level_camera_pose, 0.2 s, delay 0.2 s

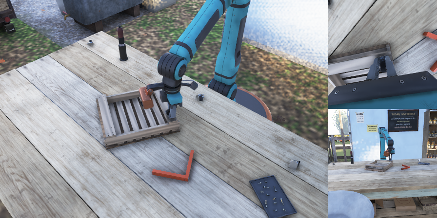R 20 800 845, 0 100 0, 30 0 -95, 19. Base. Camera 889, -1 68 73, 100 1 0
R505700461500600500530500405019 B500500500

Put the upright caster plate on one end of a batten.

R505701461500600500530500405011
